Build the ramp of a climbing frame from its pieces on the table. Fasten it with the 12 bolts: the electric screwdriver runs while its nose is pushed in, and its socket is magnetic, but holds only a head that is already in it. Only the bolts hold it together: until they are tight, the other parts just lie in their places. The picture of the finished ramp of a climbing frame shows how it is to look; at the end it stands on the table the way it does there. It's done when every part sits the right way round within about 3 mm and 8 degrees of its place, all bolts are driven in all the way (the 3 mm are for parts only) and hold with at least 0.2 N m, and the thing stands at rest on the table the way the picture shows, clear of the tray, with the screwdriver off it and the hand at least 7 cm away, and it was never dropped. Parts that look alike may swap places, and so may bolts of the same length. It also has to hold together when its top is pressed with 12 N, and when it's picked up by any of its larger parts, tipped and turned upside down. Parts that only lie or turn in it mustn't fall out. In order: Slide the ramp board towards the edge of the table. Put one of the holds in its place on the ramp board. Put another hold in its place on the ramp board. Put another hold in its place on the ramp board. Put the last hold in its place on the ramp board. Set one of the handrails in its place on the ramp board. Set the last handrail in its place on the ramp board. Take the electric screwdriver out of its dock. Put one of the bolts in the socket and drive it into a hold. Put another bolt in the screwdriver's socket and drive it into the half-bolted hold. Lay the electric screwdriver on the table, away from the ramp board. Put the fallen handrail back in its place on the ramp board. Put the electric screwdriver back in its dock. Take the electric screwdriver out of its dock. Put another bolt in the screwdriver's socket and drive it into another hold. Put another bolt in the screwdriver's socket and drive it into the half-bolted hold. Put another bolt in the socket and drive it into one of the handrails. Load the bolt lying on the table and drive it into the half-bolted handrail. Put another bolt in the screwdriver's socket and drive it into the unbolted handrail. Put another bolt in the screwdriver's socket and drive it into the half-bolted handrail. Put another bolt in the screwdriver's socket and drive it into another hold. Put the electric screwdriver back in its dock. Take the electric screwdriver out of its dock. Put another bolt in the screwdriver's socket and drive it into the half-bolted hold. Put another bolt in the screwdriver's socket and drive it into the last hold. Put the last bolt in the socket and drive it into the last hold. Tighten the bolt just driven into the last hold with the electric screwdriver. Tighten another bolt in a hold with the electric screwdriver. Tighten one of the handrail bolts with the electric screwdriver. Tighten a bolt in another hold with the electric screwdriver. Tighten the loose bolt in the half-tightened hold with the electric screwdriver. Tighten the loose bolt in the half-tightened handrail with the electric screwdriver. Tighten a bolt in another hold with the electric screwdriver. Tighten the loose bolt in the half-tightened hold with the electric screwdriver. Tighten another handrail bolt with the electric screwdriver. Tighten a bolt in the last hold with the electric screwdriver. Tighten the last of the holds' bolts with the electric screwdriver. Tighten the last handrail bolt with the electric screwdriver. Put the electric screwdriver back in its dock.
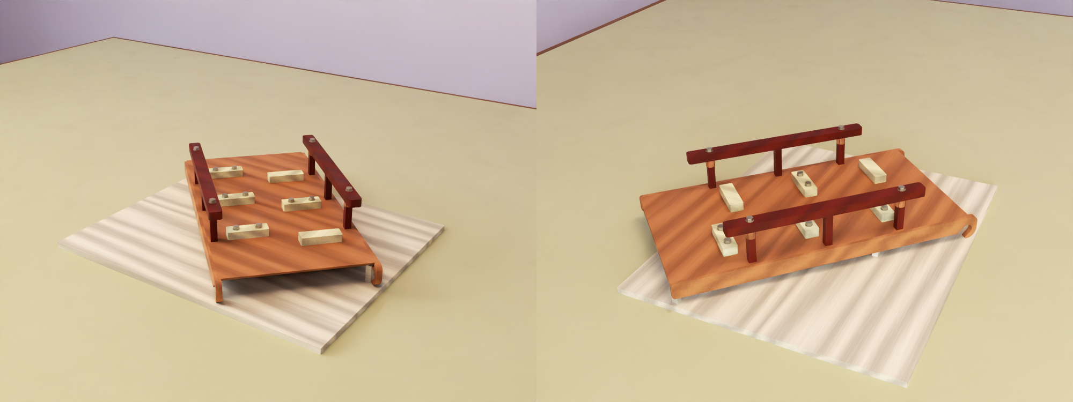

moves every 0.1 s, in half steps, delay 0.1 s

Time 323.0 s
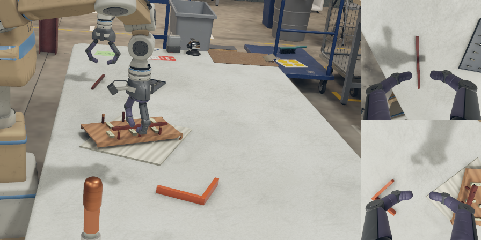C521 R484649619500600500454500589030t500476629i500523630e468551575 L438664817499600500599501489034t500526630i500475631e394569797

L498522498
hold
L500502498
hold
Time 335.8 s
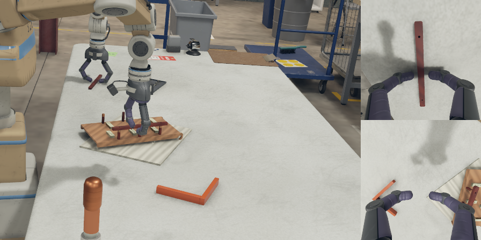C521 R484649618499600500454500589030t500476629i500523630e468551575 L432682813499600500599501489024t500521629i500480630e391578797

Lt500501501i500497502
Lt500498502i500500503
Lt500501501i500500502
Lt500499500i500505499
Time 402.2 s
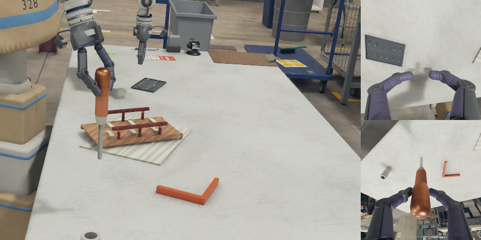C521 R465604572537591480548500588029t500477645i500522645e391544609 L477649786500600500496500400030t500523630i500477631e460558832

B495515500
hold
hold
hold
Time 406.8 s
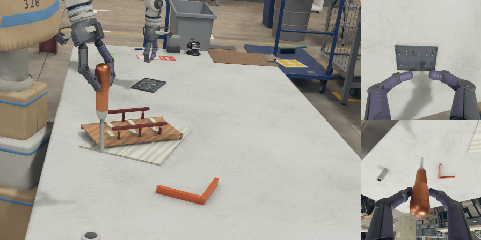C521 R464604578537591480548500588029t500476645i500521645e391544617 L485656817500600500473500404030t500523630i500477631e453561852

L506504531502510500500
L501500514
hold
hold
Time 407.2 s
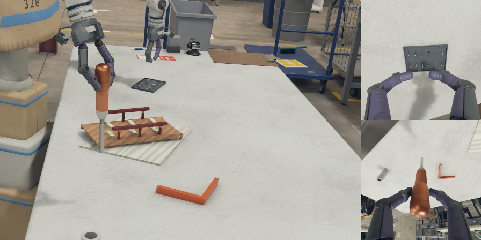C521 R464604578537591480548500588029t500476645i500522645e391544617 L487658823500600501467501406030t500523630i500477631e452562855

hold
hold
hold
hold
hold
hold
hold
hold
hold
Ri500467484
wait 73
L498498500t500494500i500510500
L498502498500498500500
L499512492500488500500t500495500i500505500
L501530482500476498500t500497500i500504500
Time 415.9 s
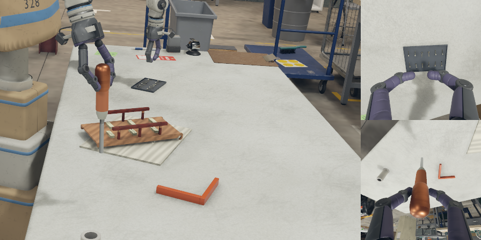C521 R464604578537591480548500588029t500476645i500522645e391544617 L487658822500600501467501406023t500520630i500481631e452562854

L503546471500468498500e522524467
Re507498503 L502558467500462500500t500497500
L501556471498468500500t500499500
L501544484498480498500t500499499i500504498
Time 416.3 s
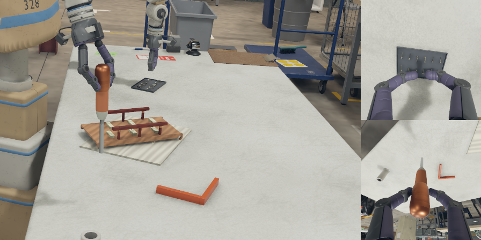C521 R464604578537591480548500588029t500476645i500522645e391545617 L487667817500600501488501401012t500516630i500487631e456566849

L499532496500490498500t500497498i500507496
L500514500t500496498i500508496
Lt500499501i500497501
hold
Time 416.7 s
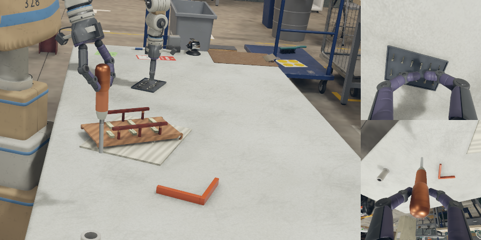C521 R464604578537591480548500588029t500476645i500522645e390544617 L488674815500600501498501400003t500513628i500493628e457571846

hold
hold
hold
hold
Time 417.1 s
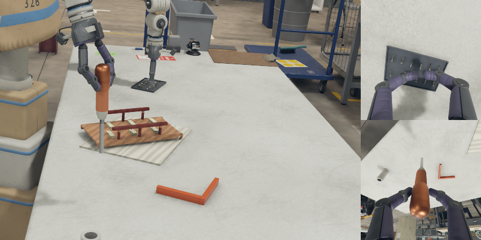C521 R464604578537591480548500588029t500476645i500522645e390544617 L488674814500600501497501400009t500513630i500488630e457571846

hold
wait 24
L496500503
L496502503
L496508503
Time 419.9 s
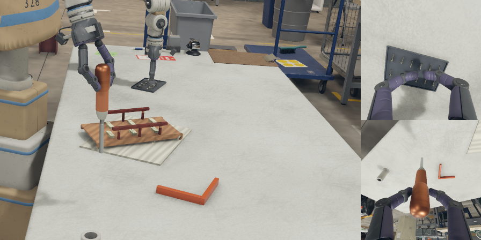C521 R464604578537591480548500588029t500476645i500522645e390544617 L488674815500600501497501400009t500513630i500487630e457571846

L498516500
L498520502
L498522502
L498520502
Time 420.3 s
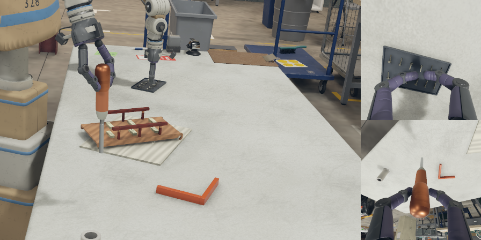C521 R464604578537591480548500588029t500476645i500522645e390544617 L488678815500600501497501400009t500513630i500487630e458573845

L499520504
L499514504
L498510502
hold
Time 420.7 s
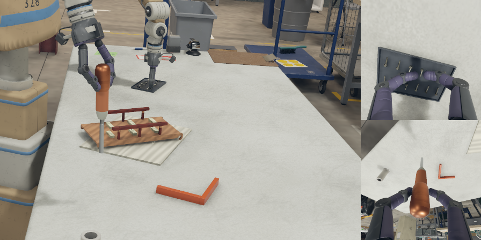C521 R464604578537591480548500588029t500476645i500522645e390544617 L488682815500600501497501400009t500513630i500487630e458575844

Li500500501
hold
hold
hold
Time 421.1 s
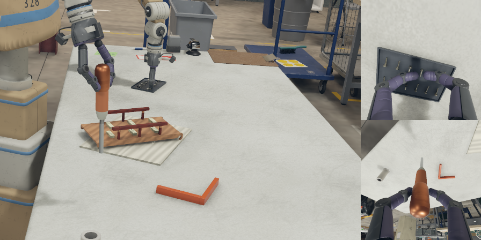C521 R464604578537591480548500588029t500476645i500522645e390544617 L488682815500600501497501400008t500513629i500488630e458576844

Lt500501502
Rt500524490 Li500500502
hold
hold
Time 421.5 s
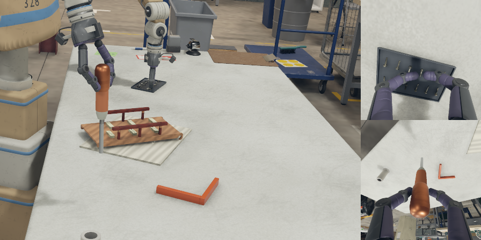C521 R464604578537591480548500588029t500476645i500522645e390544617 L488682815501600501497501400008t500513630i500488630e458576844

hold
hold
hold
Li500499502
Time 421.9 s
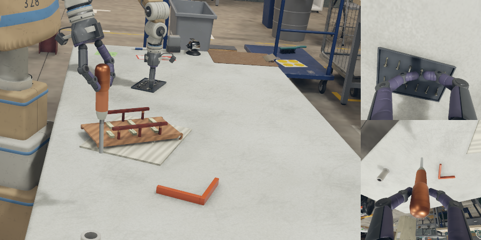C521 R464604578537591480548500588029t500476645i500522645e391544617 L488682815500600501497501400008t500513630i500488630e458576844

hold
L498504502t500502502
Lt500501501i500500501
Lt500500501
